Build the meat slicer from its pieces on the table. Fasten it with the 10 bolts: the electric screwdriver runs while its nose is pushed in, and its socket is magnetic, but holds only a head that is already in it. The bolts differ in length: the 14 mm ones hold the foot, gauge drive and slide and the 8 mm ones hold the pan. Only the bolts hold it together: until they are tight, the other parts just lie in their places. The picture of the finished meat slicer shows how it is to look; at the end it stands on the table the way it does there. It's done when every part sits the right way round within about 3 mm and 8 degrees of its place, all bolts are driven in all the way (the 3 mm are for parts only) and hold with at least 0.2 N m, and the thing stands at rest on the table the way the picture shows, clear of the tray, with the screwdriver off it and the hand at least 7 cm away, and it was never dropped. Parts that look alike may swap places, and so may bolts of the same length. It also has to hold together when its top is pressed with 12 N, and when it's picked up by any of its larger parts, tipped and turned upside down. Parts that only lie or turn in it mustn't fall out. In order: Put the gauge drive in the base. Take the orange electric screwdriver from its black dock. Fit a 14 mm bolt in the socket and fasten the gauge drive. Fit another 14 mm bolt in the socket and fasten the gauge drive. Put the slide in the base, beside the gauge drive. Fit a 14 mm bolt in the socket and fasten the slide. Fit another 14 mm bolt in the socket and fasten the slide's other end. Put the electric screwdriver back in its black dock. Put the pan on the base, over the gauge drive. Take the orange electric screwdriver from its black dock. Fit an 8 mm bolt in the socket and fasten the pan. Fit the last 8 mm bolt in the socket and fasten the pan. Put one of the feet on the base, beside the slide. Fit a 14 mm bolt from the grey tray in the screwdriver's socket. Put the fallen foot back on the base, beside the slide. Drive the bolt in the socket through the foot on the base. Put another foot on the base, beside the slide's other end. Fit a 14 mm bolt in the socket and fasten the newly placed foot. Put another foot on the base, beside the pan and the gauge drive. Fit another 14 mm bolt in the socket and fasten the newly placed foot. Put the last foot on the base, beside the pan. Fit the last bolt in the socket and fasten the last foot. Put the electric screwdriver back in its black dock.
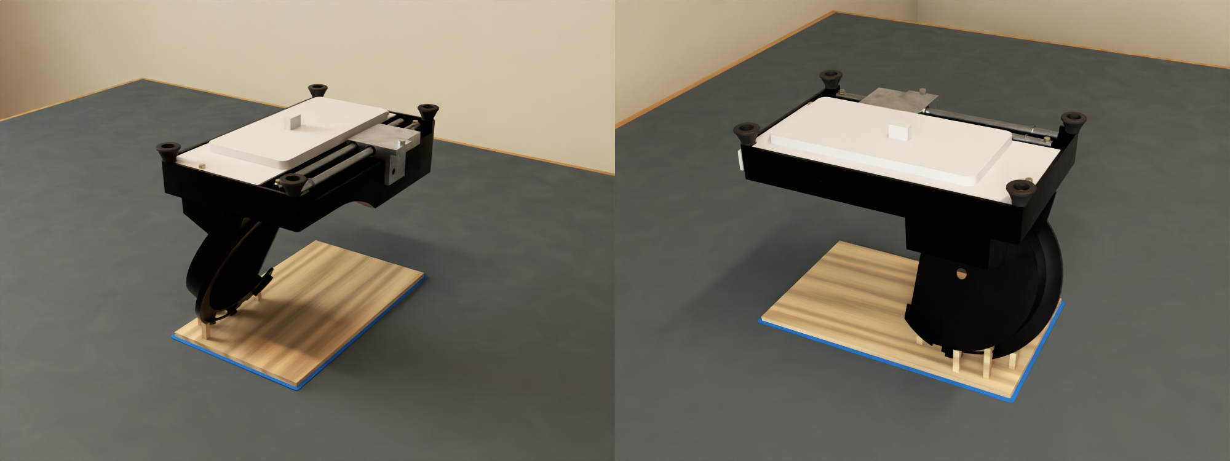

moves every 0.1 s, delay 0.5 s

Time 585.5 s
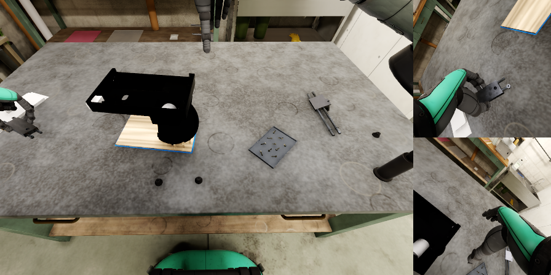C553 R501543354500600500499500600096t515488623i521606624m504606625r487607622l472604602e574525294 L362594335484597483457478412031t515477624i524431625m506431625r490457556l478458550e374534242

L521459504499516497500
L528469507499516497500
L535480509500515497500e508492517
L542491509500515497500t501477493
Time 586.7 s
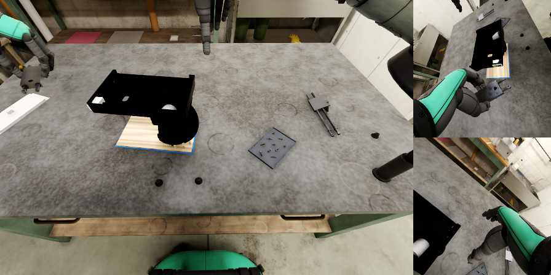C553 R501544354500600500499500600096t515488623i521606624m504606625r487607622l472604602e574526294 L399559344489599491409486461031t514477624i524431625m506431625r490457556l478458550e382527260

L543510510500515497500
L540516510500514497500
L534519508500512497500
L525516505500509498500
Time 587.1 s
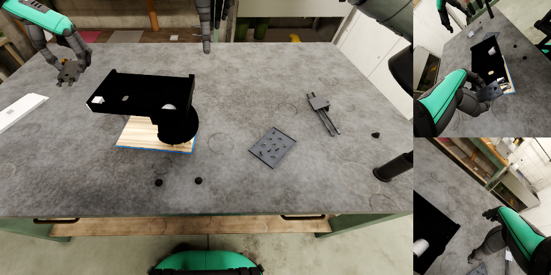C553 R501543354500600500499500600096t515488623i521606624m504606625r487607622l472604602e574525294 L420559349492599493402491483031t514477624i524431625m507431625r490457556l478458550e389526270

L515510503501506499500
L507504501501503499500
hold
hold
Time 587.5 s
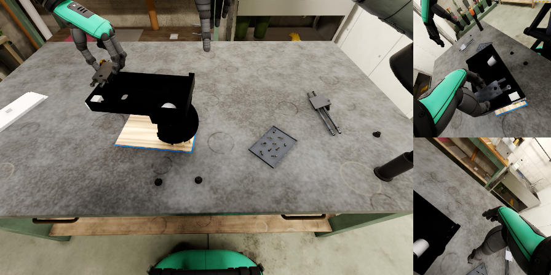C553 R501543353500600500499500600096t515488623i521606624m504606625r487607622l472604602e573525294 L438563353495600494400495505031t514477624i524431625m507431625r490457556l478458550e399527280

hold
hold
hold
Lt503477494
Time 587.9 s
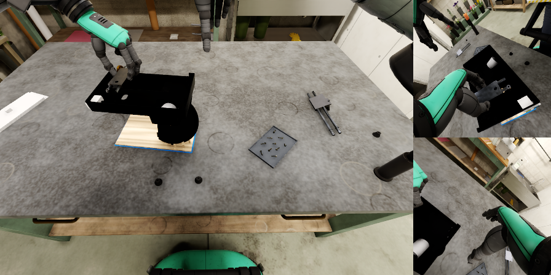C553 R501543354500600500499500600096t515488623i521606624m504606625r487607622l472604602e573525294 L444568354496600495401497513031t514477624i524431625m507431625r490457556l478458550e404529284

hold
hold
hold
hold
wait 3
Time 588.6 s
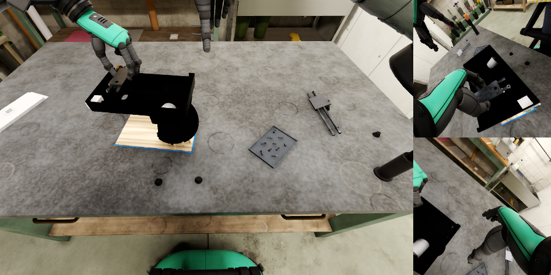C553 R501543354500600500499500600096t515488623i521606624m504606625r487607622l472604602e574525294 L444568354496600495401497513031t515477624i524431625m507431625r490457556l478458550e404529284

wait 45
L501502500
L503507501500499499500
L503511501499499498500
L502512501e501503500
L501511501
L500507500
hold
hold
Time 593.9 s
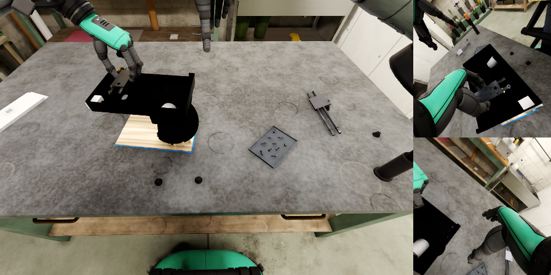C553 R501543354500600500499500600096t515488623i521606624m504606625r487607622l472604602e573525294 L445570354497600495401498512031t515477624i524431625m507431625r490457556l478458550e404530284

L500499500
hold
hold
hold
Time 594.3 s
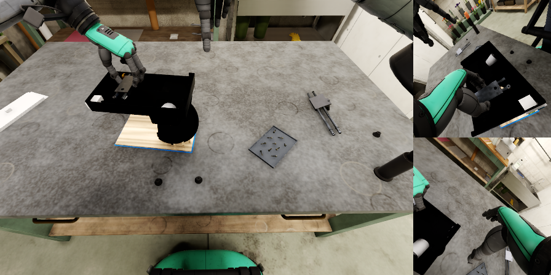C553 R501543354500600500499500600096t515488623i521606624m504606625r487607622l472604602e574525294 L445574355498600494401499512031t515477624i524431625m507431625r490457556l478458550e404532284

Li498511498
Lt502477494m499513495
hold
Li499511497
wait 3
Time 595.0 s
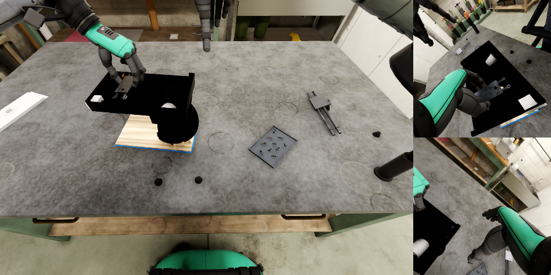C553 R501543354500600500499500600096t515488623i521606624m504606625r487607622l472604602e574525294 L445574355498600494401499512031t515477624i524431625m507431625r490457556l478458550e405532284

hold
hold
Lt501477493
hold
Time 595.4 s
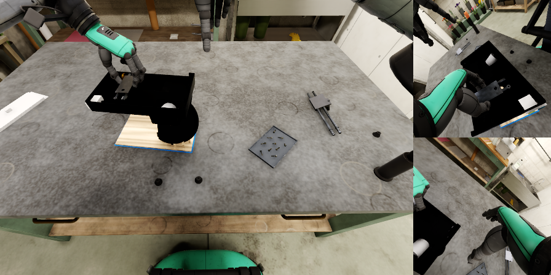C553 R501543354500600500499500600096t515488623i521606624m504606625r487607622l472604602e574525294 L445574355498600494401499512031t515477624i523431625m506431625r490457556l478458550e405532284

hold
Lm500512496
Lt502477494
hold
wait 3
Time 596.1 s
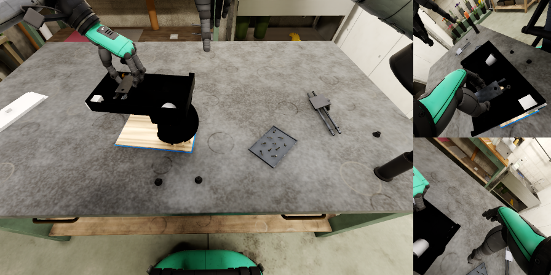C553 R501543354500600500499500600096t515488623i521606624m504606625r487607622l472604602e574525294 L445574355498600494401499512031t514477624i523431625m506431625r490457556l478458550e405532284

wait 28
Lt502478494i499510497
L500499499500501500500t502479495i499509498m499511496
Lt502480495
L500499499500501500500i499508498
Lt502481495m500510496
L500500499
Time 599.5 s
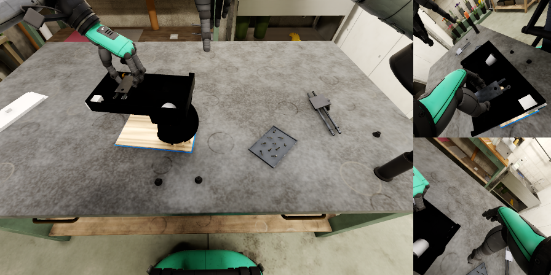C553 R501543354500600500499500600096t515488623i521606624m504606625r487607622l472604602e574525294 L445574355498600494401499512031t514478624i523431625m507431625r490457556l478458550e405532284

L500501500499500501500
L500501500
L501501500499500500500t501482496
L501501500
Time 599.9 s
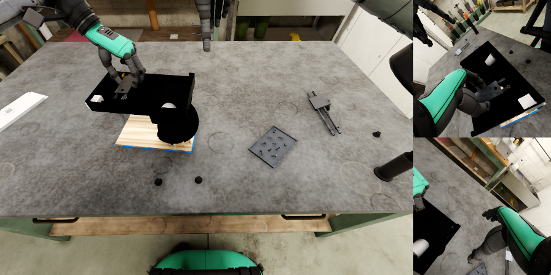C553 R501543354500600500499500600096t515488623i521606624m504606625r487607622l472604602e573525294 L445574354498600494401499514031t515478624i523431625m506431625r490457556l478458550e405532284

L501501500499500500500
Lm499509497
L500500499
hold
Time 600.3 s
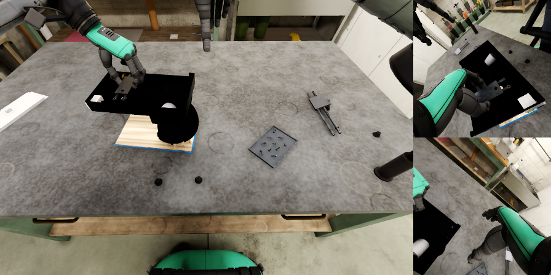C553 R501543354500600500499500600096t515488623i521606624m504606625r487607622l472604602e573525294 L445575354497600493401498514031t515478624i523431625m506431625r490457556l478458550e405532285

Lm500509497
L499500499
L499500498
hold
L500500500
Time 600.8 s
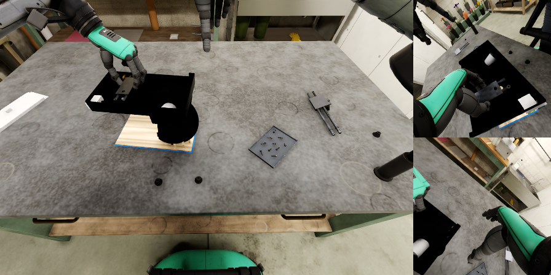C553 R501543354500600500499500600096t515488623i521606624m504606625r487607622l472604602e574525294 L445576354497600492401499514031t515478624i523431625m506432625r490457556l478458550e406532285

hold
L500500501
hold
L500500502
L500500501
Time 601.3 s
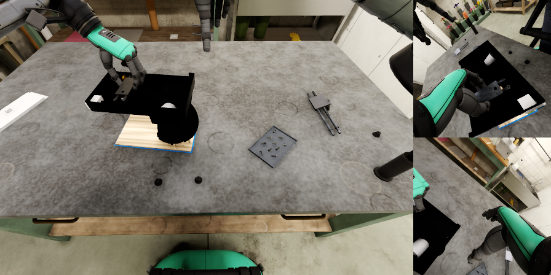C553 R501543354500600500499500600096t515488623i521606624m504606625r487607622l472604602e573525294 L445576354497600492401498514031t515478624i523431625m506431625r490457556l478458550e405532285

hold
L499500499t500482495
hold
hold
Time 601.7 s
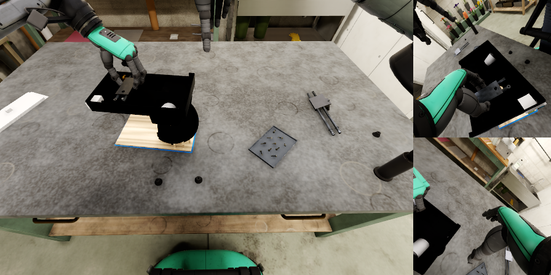C553 R501543354500600500499500600096t515488623i521606624m504606625r487607622l472604602e573525294 L445576355497600492401498514031t515478624i523431625m506431625r490457556l478458550e406532285

hold
hold
hold
Lt501482496
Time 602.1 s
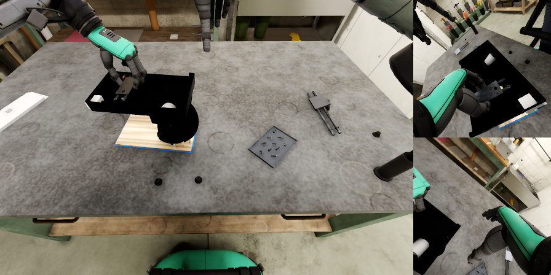C553 R501543354500600500499500600096t515488623i521606624m504606625r487607622l472604602e573525294 L445576355497600492401498514031t515478624i523431625m506431625r490457556l478458550e406532285

hold
hold
hold
hold
hold
Lt500482496
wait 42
L500499499501500500500
L500498499503500500500
L500497499504500499500i500508498
L501497499504500499500m500509497
L501497499503500500500
hold
Lt501482496
hold
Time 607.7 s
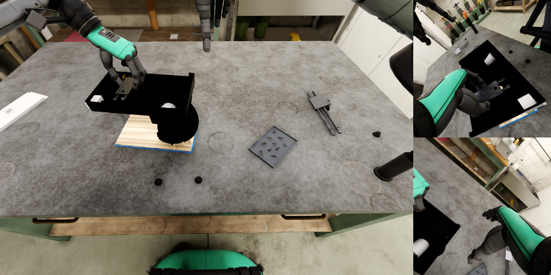C553 R501543354500600500499500600096t515488623i521606624m504606625r487607622l472604602e573525294 L445576354497600493401498513031t514478624i523431625m506431625r490457556l478458550e405532284

hold
hold
hold
hold
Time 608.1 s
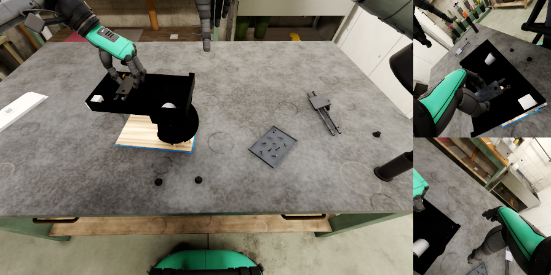C553 R501543354500600500499500600096t515488623i521606624m504606625r487607622l472604602e573525294 L445575354498600498401498513031t514478624i524431625m506431625r490457556l478458550e403532283

hold
hold
hold
hold
Lt502482496
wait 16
L499499499500500499500
L499499499500499497500
L499499499500498497500
L499499500
L500499500500500500500
L501500500499500500500
L500501500498500500500
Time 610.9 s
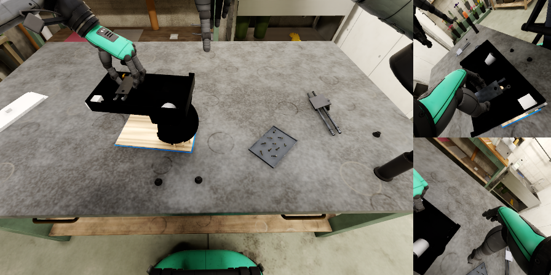C553 R501543354500600500499500600096t515488623i521606624m504606625r487607622l472604602e573525294 L445575354499600498401499513032t515478624i524431625m506431625r490457556l478458550e402533283

L500501500498500500500
L500500500498500501500i498508498
L500500500498500501500
L500501500t502482496
